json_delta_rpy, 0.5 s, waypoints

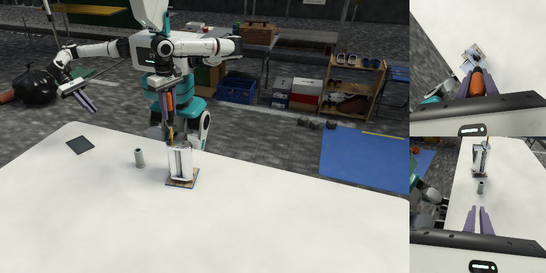R 437 -191 229, 8 72 -69, 99 -11 0, 12. L 500 268 340, 1 0 -100, 94 -35 0, 30. Base. Camera 1300 758 887, -75 -32 -58, -38 92 -2

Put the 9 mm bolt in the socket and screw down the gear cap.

{"right": {"position": {"x": -0.1, "y": 0.0, "z": 0.0}, "rotation": {"roll": -0.1, "pitch": -0.1, "yaw": -0.1}}, "left": {"position": {"x": 0.0, "y": 0.2, "z": -9.4}, "grip": 0.15}}
